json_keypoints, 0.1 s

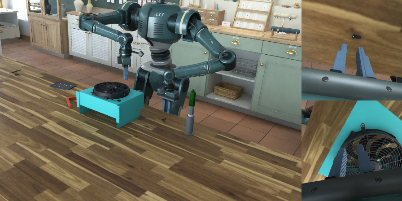R 356 21 213, -2 2 -100, 70 71 0, 22. L 284 256 58, 0 0 -100, -1 -100 0, 20. Base. Camera 1639 1104 770, -75 -53 -38, -59 80 5
{"right": {"points": [358.5, 18.6, 332.7, 341.5, 5.6, 212.7, 371.2, 35.7, 212.7]}, "left": {"points": [284.3, 255.9, 178.5, 283.8, 236.2, 58.5, 284.1, 275.7, 58.5]}, "base": [0.0, 0.0, 0.000]}

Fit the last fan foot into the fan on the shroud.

{"right": {"points": [358.7, 18.9, 332.7, 341.6, 5.9, 212.7, 371.3, 36.0, 212.7]}, "left": {"points": [293.5, 256.7, 164.1, 293.1, 240.5, 44.1, 293.4, 273.0, 44.1]}}
